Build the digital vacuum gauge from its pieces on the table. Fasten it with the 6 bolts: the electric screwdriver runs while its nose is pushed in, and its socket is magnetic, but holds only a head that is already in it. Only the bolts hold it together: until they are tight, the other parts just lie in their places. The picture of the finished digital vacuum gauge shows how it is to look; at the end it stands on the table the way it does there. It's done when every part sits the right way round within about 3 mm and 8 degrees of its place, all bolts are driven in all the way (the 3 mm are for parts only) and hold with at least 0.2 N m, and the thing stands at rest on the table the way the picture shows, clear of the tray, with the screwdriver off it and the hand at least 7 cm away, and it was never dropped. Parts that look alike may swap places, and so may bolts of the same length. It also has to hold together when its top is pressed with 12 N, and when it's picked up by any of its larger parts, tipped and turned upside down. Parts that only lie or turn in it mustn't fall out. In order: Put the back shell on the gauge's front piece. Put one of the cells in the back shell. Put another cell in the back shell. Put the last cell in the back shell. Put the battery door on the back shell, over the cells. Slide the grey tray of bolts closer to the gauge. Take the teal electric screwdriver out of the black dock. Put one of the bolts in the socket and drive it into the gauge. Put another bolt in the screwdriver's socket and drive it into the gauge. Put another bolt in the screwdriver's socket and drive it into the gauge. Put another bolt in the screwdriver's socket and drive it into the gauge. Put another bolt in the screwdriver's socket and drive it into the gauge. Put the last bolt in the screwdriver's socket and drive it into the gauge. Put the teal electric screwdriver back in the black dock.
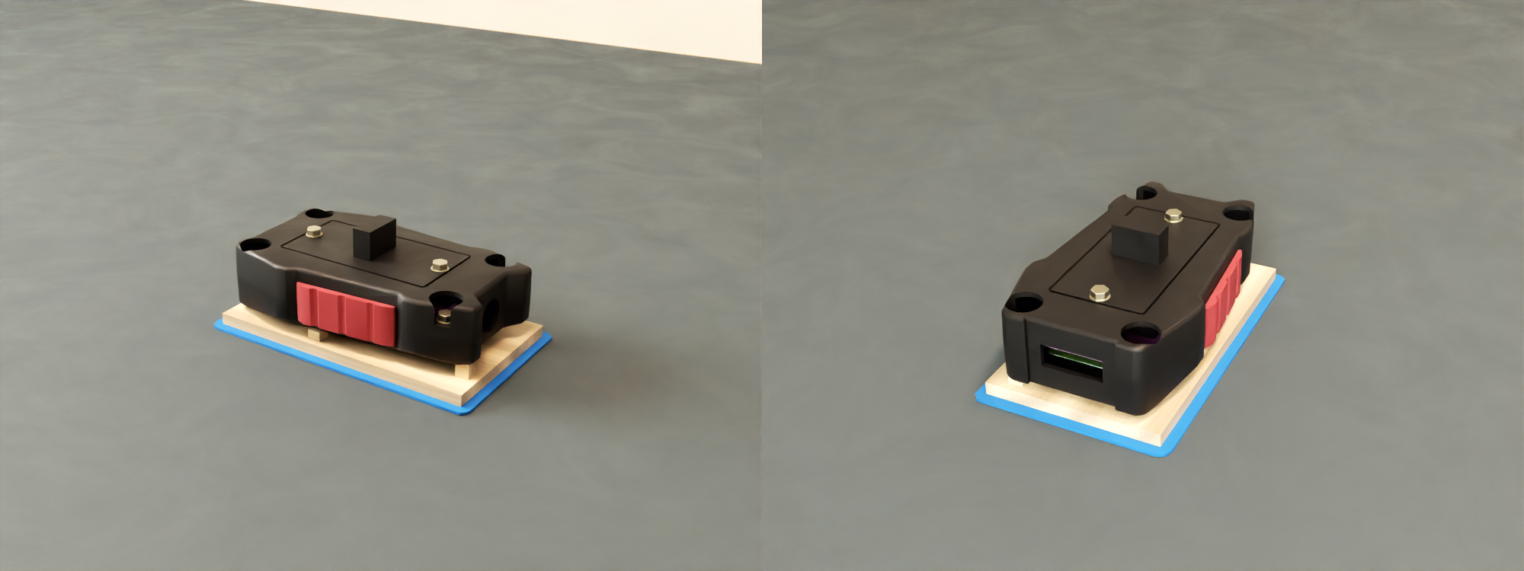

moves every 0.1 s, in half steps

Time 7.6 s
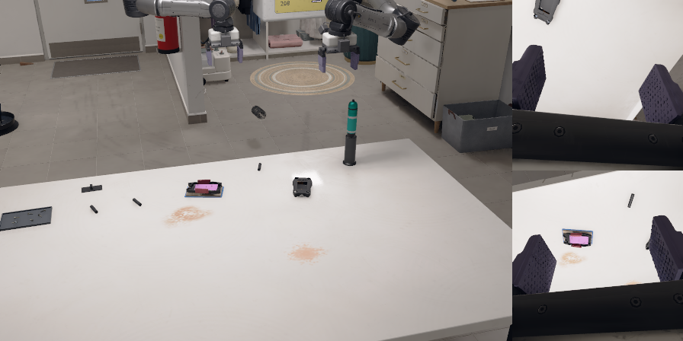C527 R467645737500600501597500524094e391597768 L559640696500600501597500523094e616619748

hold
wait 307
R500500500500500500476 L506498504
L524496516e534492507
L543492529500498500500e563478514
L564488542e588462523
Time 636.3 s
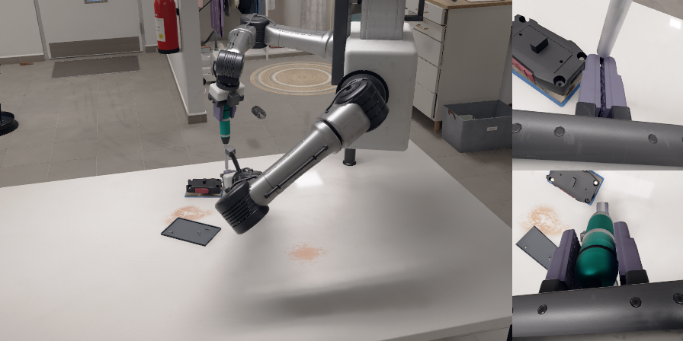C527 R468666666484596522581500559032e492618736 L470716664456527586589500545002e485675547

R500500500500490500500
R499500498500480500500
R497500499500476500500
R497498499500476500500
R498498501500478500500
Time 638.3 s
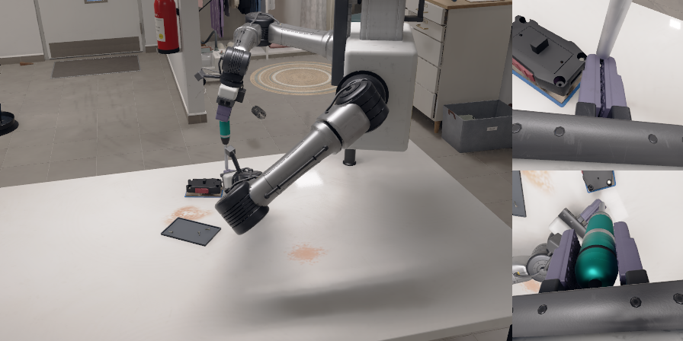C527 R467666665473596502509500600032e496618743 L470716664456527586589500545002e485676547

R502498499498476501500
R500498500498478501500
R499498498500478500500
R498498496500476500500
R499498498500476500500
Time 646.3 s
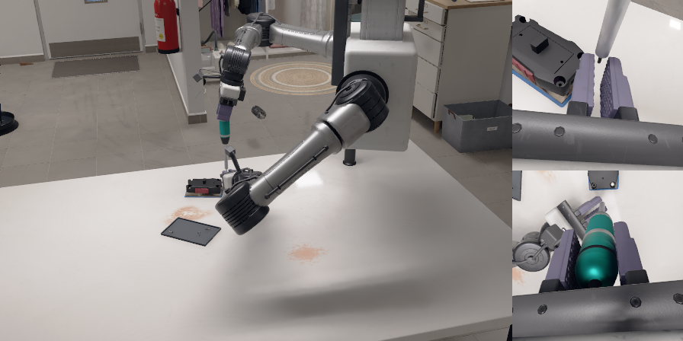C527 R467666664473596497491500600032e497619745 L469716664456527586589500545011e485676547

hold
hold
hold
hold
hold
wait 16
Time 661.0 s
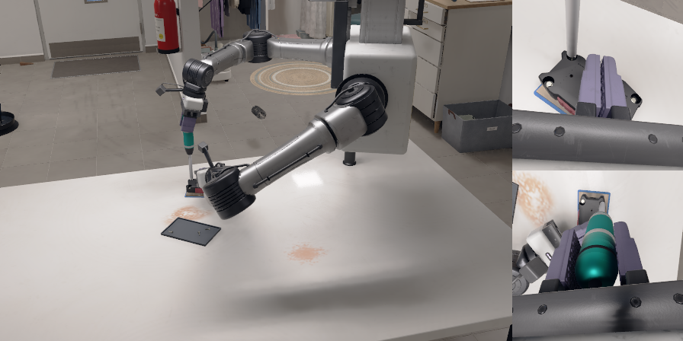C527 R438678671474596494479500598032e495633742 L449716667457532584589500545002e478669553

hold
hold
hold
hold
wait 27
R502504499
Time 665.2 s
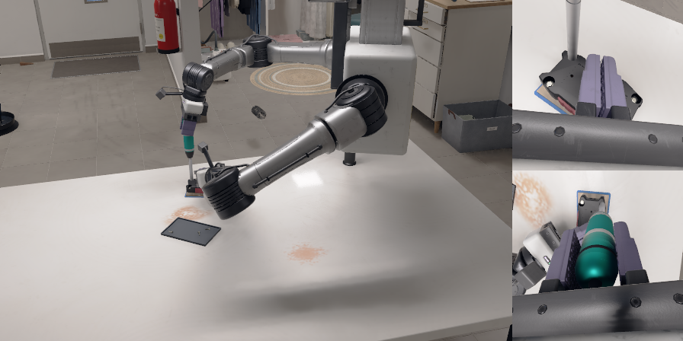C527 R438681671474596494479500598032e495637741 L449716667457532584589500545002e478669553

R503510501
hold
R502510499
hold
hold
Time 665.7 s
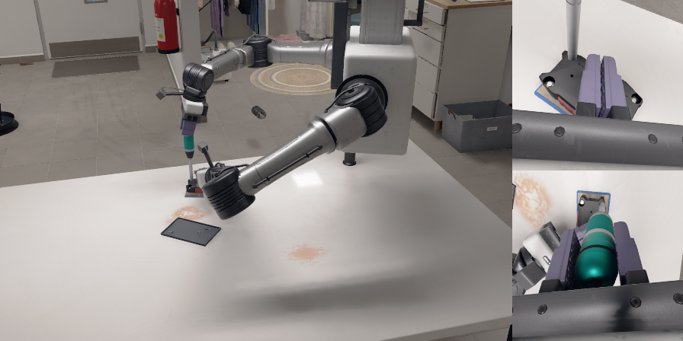C527 R438681671474596494479500598032e495637742 L449716667457532584589500545002e478669553

hold
hold
Re504540498
R502510499
hold
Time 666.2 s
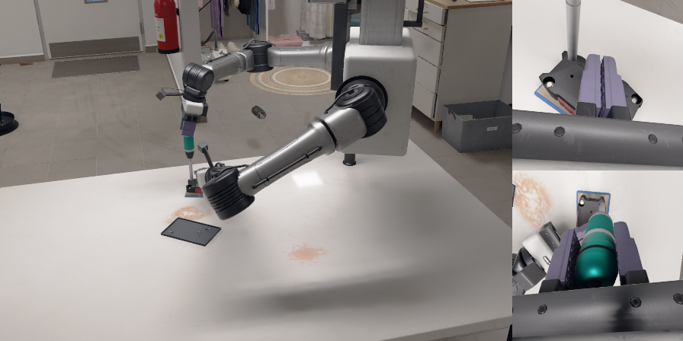C527 R438681671474596494479500598032e495642741 L449716667457532584589500545002e477669553

hold
hold
R503510501
hold
R502512499
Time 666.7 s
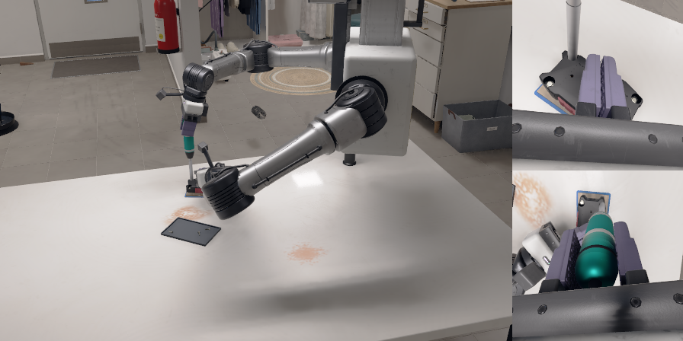C527 R438681671474596494479500598032e495642741 L449716667457532584589500545002e477669553

hold
hold
hold
R503510501
hold
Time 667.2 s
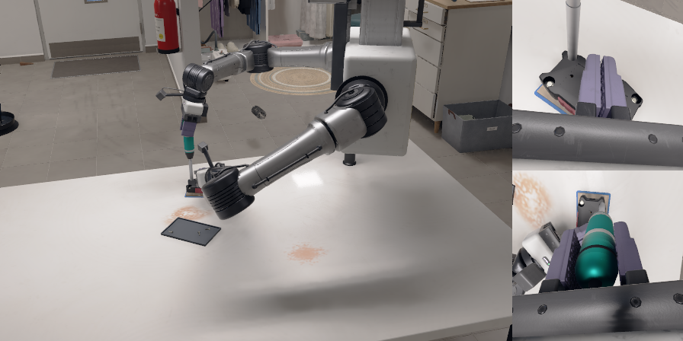C527 R438681671474596494479500598032e495642741 L449716667457532584589500545002e477669553

R503512501
hold
hold
R502510499
hold
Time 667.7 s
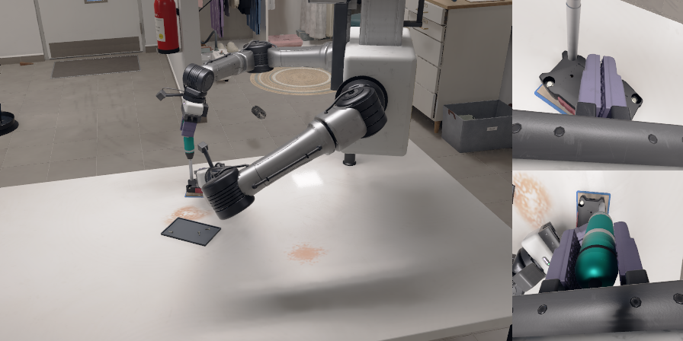C527 R438682671474596494479500598032e495642741 L449716667457532584589500545002e477669553

hold
R503512501
hold
hold
R502510499
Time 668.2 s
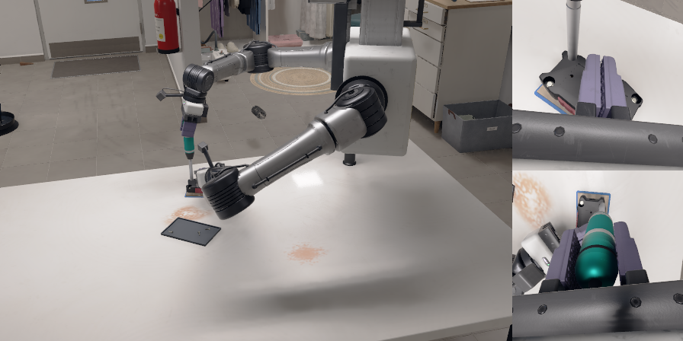C527 R438682671474596494479500598032e495642741 L449716667457532584589500545002e477669553

hold
hold
R503512501
hold
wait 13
R502510499
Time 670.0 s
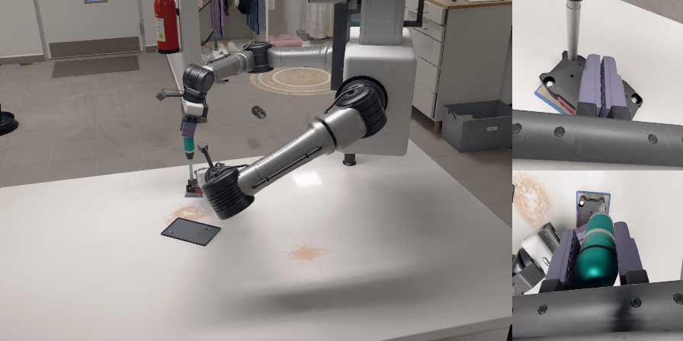C527 R438682671474596494479500598032e495642741 L449716667457532584589500545002e477669553

R502504499
R502500499
R503496501
R503492501
R502486499
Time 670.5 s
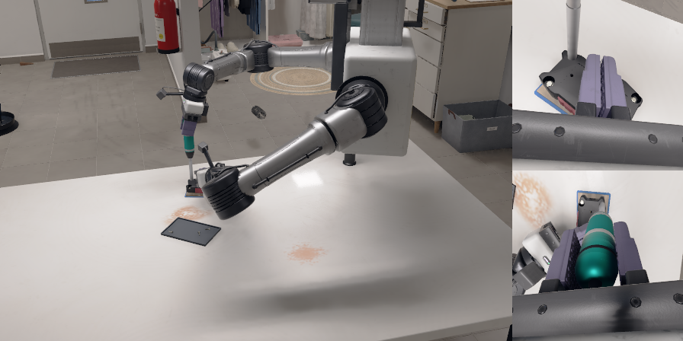C527 R438681671473596494479500598032e495642741 L450716667457532584589500545002e477669553

R502474499
R499458498
R500444500 L501504493497500499508
R500424500 L500492480494496496500
R503416501 L499484468488486492500
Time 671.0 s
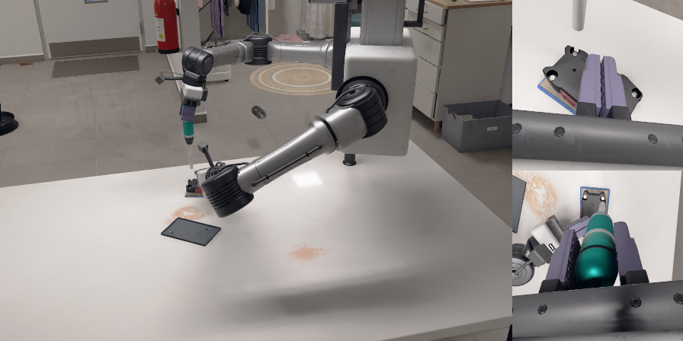C527 R438666671474596494479500598032e495636741 L450715664456536582588500548006e476667552

R501424502 L495490459472462480500
R499448503 L494508452458442468500
R499474503 L499516452456434460500
L502516454461432456500
L504512455467430453500
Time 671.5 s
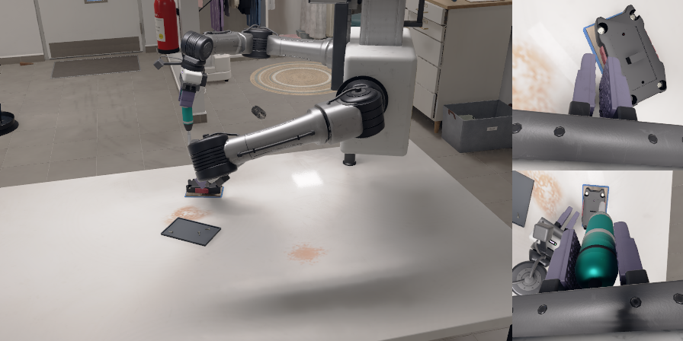C527 R438657671474596494479500598032e494630740 L449717652442573535551499586009e468649560

L503508457475430452500
L505506461484430453500
L506506465491432454500
L507506466496432456500
L506506469501430458500
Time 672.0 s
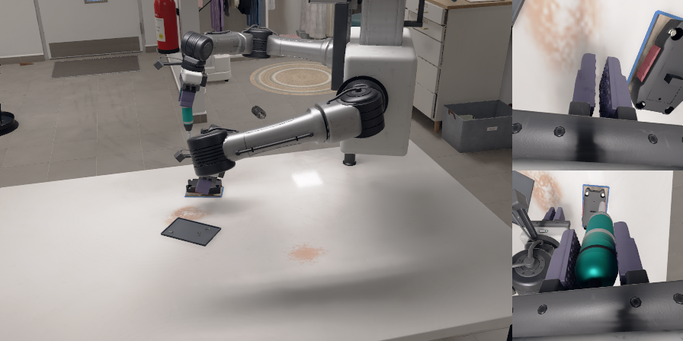C527 R438657671474596494479500598032e494630740 L451718642470595498489499599009e467648565

R500498500 L507504471506430463500
L508502473510432467500
L507504477513432470500
L506506478517432473500e514520463
L506504478519432479500
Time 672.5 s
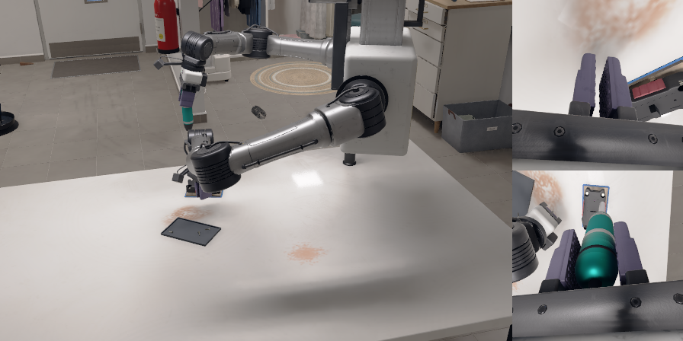C527 R438657671474596494479500598032e494630741 L452719636500600501431499573009e470654558

L503502477519432483500
L504502479519432488500
L502502480518432490500
L502500480519434494500
L499500478518432496500
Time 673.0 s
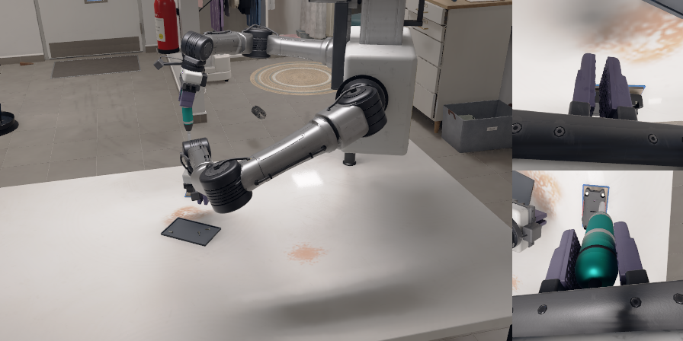C527 R438657671474596494479500598032e494630741 L453719630503598520402499518009e476659545

L499500477514432498500e528510453
L497502477513432501500
L498502479512432503500
L499502477510432502500
L499502472508432503500
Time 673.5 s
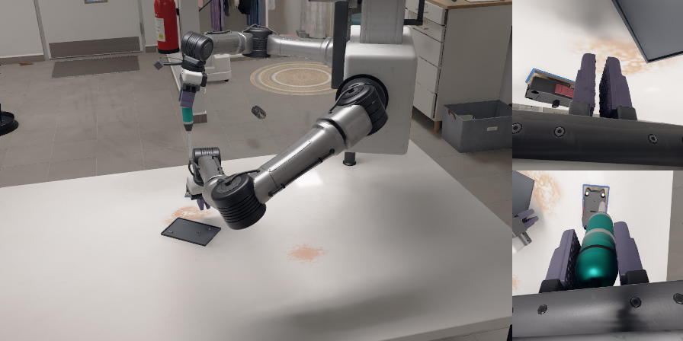C527 R438657671474596494479500598032e494629741 L452719623486595527410499456009e484663534

L496504471506432504500
L495504469506432504500e520514480
L495504467503430503500
L498506466501430502500
L499508468501432502500
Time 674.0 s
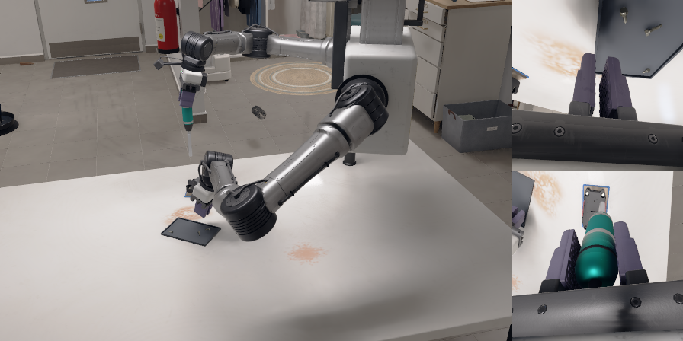C527 R438657671474596494479500598032e494629741 L452721614468594515455499411009e490668529

L500512465501434502500
L498516466501440502500
L499522477500456500500
L500524489500474500500
L501516497
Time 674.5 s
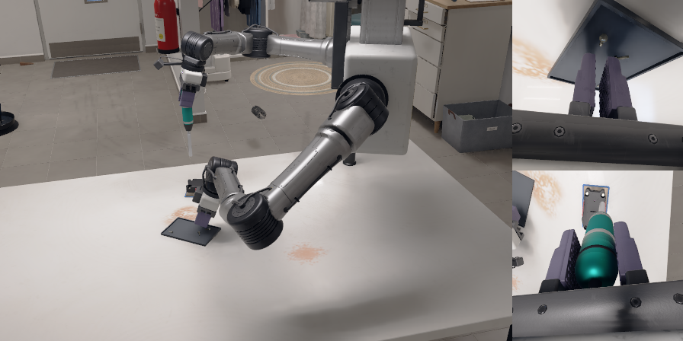C527 R438657671474596494479500598032e494629741 L452726608464593502494500400009e493674529

hold
hold
hold
L500500500500500500500
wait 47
L498502501499500494500
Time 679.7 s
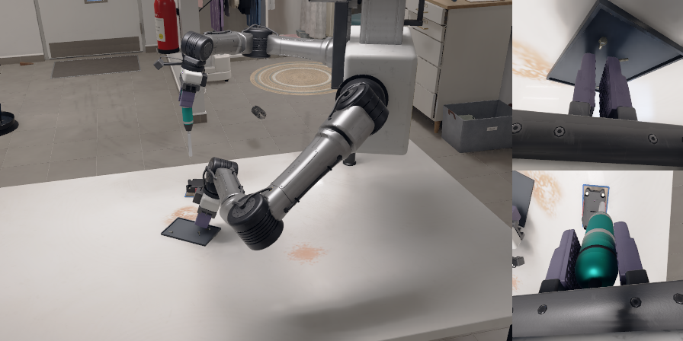C527 R438657671474596494479500598032e494629741 L452726607465593502494499400009e493674529

L498506501499500483500e488490507
L497508499498502475500
L497508499497502469500
L500510500498502470500
L501510502499502478500
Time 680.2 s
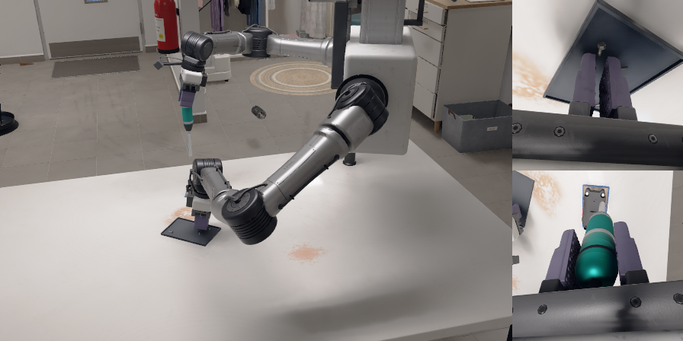C527 R438657671474596494479500598032e494629741 L452729607487599501492500400009e490672532

L501510502
L500510500498500496500
L500508500
L498506501
L498504501
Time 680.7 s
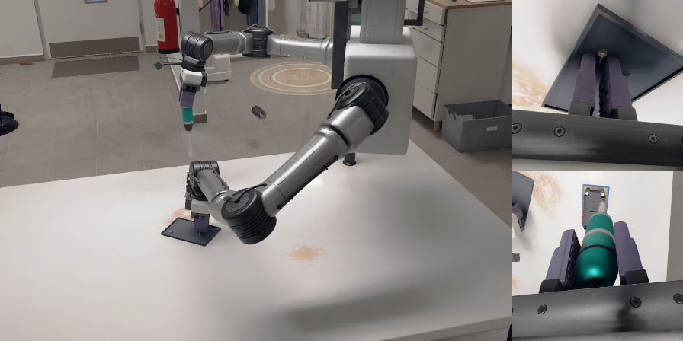C527 R438657671474596494479500598032e494629741 L452731608491600500492499400009e489673534

hold
L500502500
hold
hold
hold
hold
hold
hold
hold
L500504500
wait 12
L500504500500500500491
hold
hold
hold
hold
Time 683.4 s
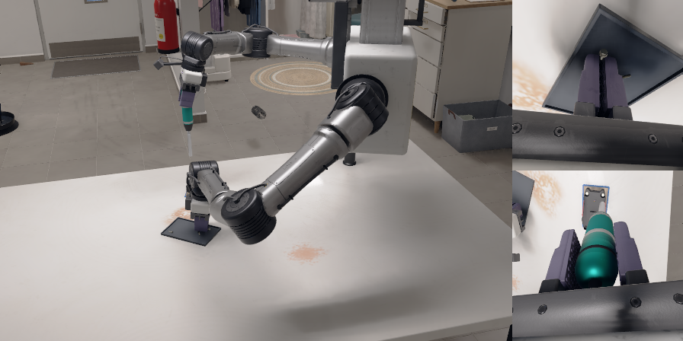C527 R438657671474596494479500598032e494629741 L452731608491600500492500400003e489673534

hold
hold
hold
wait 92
L502494499
L502480499501504502500
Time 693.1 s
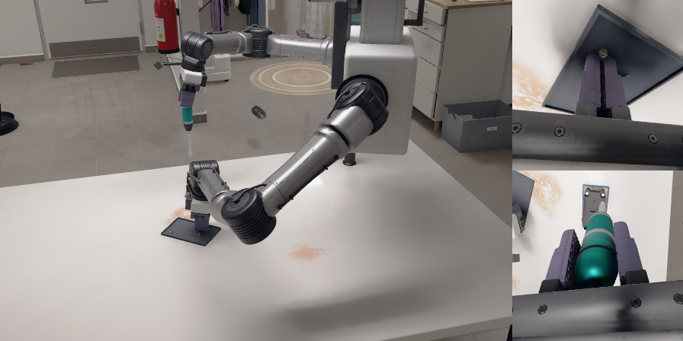C527 R438657671474596494479500598032e494629741 L452730608491600500491499400002e489673534

L501462502501520502500
L501454508500544500500
L504454514499562498500
L507458521499572498500
L509464526499574498500e477470508
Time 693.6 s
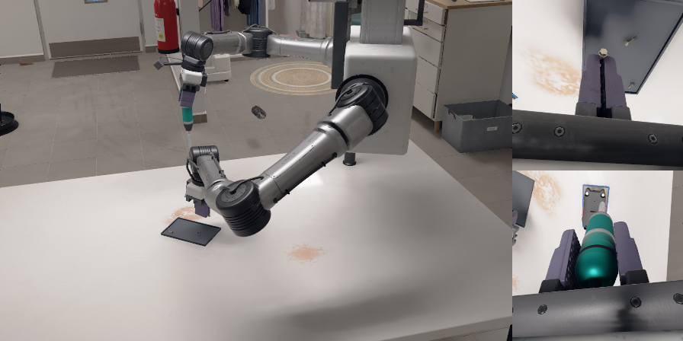C527 R438657671474596494479500598032e494629741 L453719611492600504445500416002e487667533

L510468528497574497500
L510470528497572497500
L511474530496572495500
L511482530494574496500
L510488528492574497500
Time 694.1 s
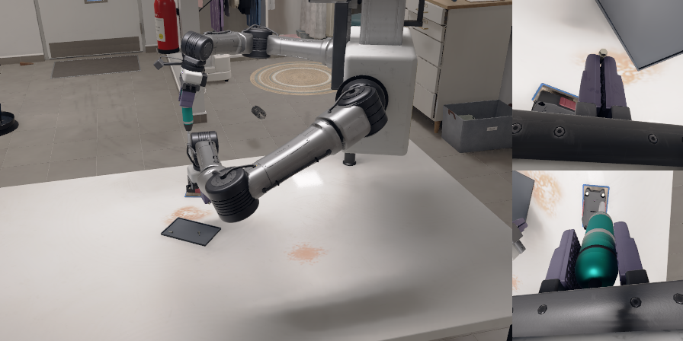C527 R438657671474596494479500598032e494630740 L456712619498600503405499470002e480661538

L510490528490574498500
L510492528487572499500
L508494529486572502500e473476544
L508498529485574505500
L508498527483574505500
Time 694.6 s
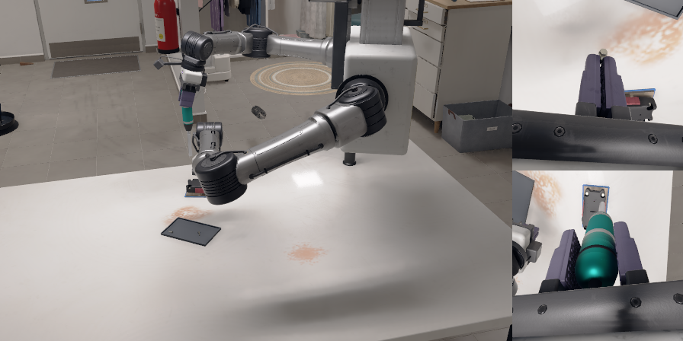C527 R438657671474596494479500598032e494629741 L459711627496600491407499537002e474656549

L508500529482572508500
L508500529483572512500
L507498532483574516500
R506498499500506500500 L505496533484574522500
R519498498500516500500 L504498535485572526500
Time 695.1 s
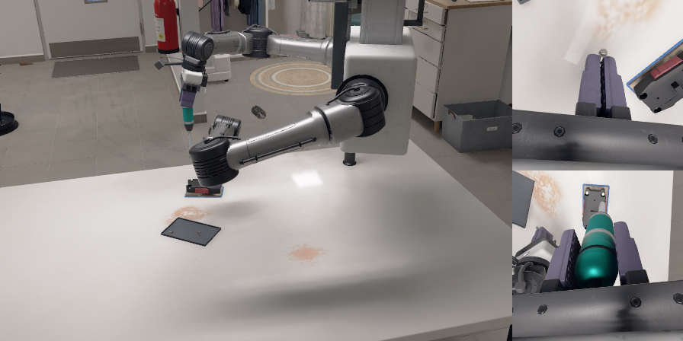C527 R439657671474596495482500598032e494629741 L461710636472595485451499587002e469652561

R531498497500528500500 L504498535489572529500
R537496495500536500500 L505496537492574532500
R536496493500542500500 L505496537495574535500e491474519
R536496493500544500500 L504498540499572538500
R535496496500544500500e498490494 L505500541507572541500
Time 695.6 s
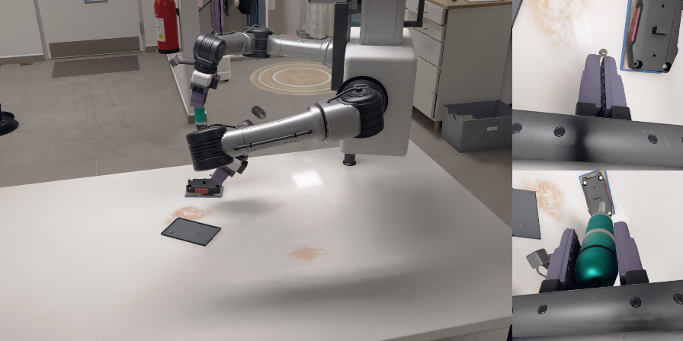C527 R449657670473596504518501598032e494629741 L462709646440580511518500598002e466646567

R536496497500544500500e499472498 L508502544514572542500e502498488
R537498499500544500500e500466500 L510504548521572543500
R536496497500544500500e501456497 L509504551527572543500
R534502498499544498500e500462496 L512514552535572539500
R538498497499544498500e501458493 L520518550542572536500e536588432
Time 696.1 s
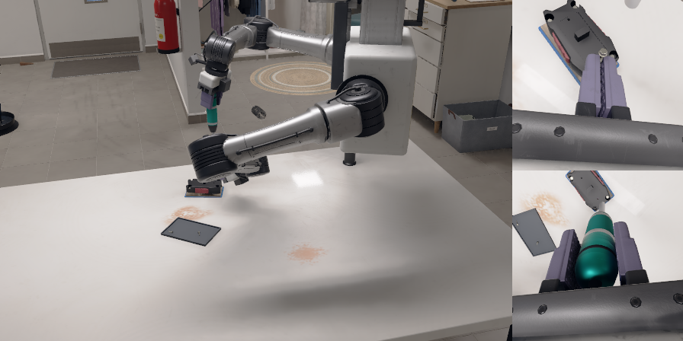C527 R459657669478596514556501583032e494621740 L466711660442545568575499566002e468650562

R538496497500544500500e501456493 L521520543536560528500e553608431
R538506497502542499500e500474491 L515530529523538518500
R530508494500536500500e499472487 L506520519515518509500
R518516490500528500500e496480486 L498510512
R508512492500518500500
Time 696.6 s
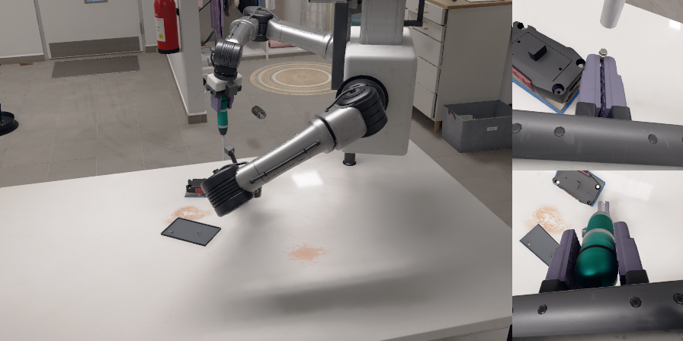C527 R467659668483596521580500560032e494613737 L468716666456526586589501545002e476667553

R502508495
R501500497500502500500
R500498500
hold
hold
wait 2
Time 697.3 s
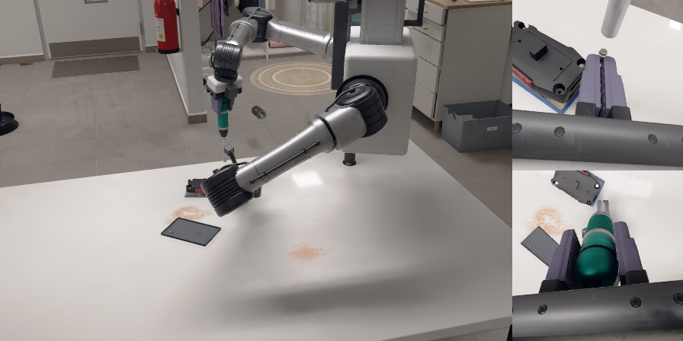C527 R467660667484596522581500559032e494613737 L468716666456526586589500545002e476667553

L500500500
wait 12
R500506500
R501516502
R501520502
R500514500
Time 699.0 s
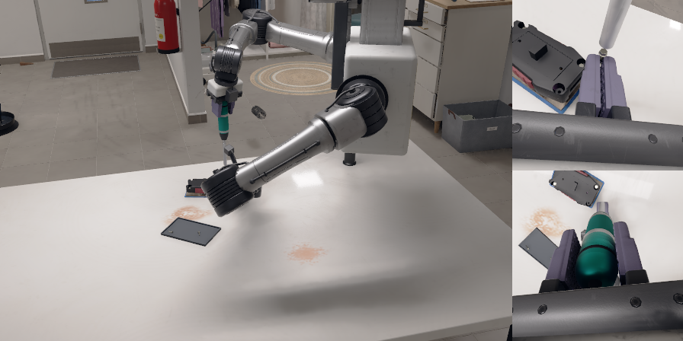C527 R467664668484596522581500559032e493615737 L468716666456527586589500545002e476668553

R500510500
R500506500
R498504501
R498502501
hold
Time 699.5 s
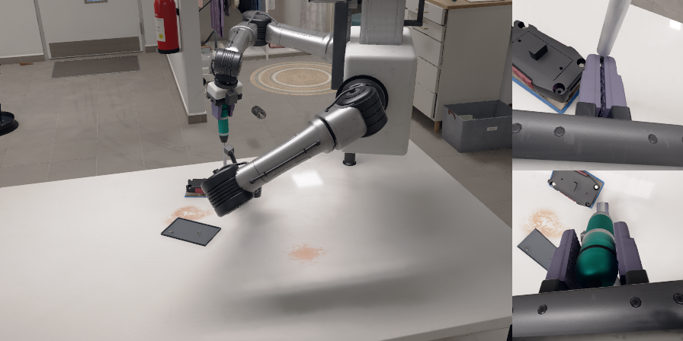C527 R467665668484596521581500559032e493616737 L468716666456527586589500545002e476668553

R500500500
hold
hold
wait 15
R499496503
hold
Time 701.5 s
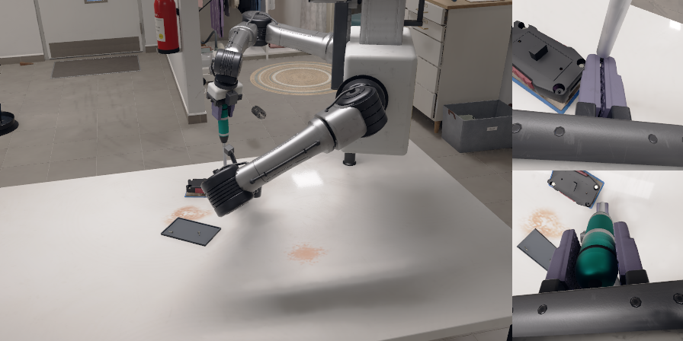C527 R467665668484596521581500559032e493616737 L468716666456526586589500545002e477668553

hold
R500500500
hold
hold
R499498503
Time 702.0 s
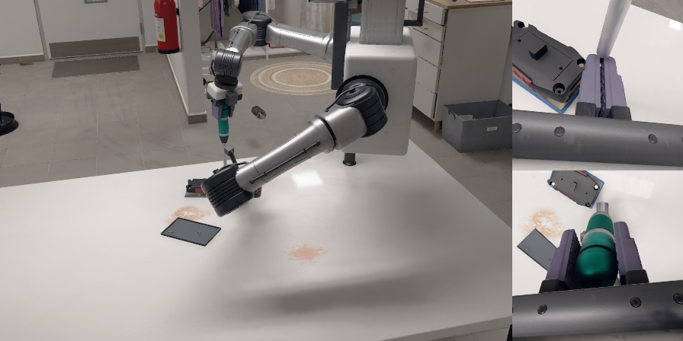C527 R467666668484596521581500559032e493616737 L468716666456527586589500545002e476668553

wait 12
R500500500
hold
hold
hold
hold
hold
R498498501
R499496503
R499498503
hold
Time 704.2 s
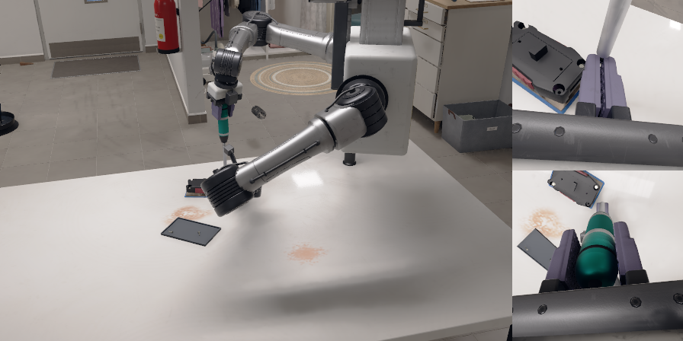C527 R467666668484597521581501559032e494616738 L468716666456527586589500545002e476667554

hold
R500502500
hold
hold
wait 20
R500502500503496501500
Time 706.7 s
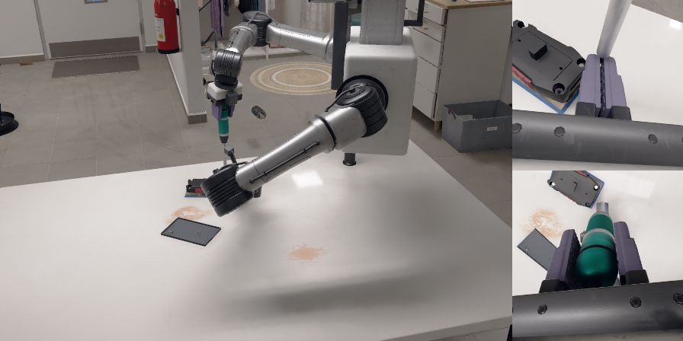C527 R467666668484597521581501559032e493617737 L468716666456527586589500545002e476667554

R500502500503486501500
R500500500502478499500 L499498498500502500500
R498500501502476499500
R498500501502476499500 L499498498
R498500501502476499500
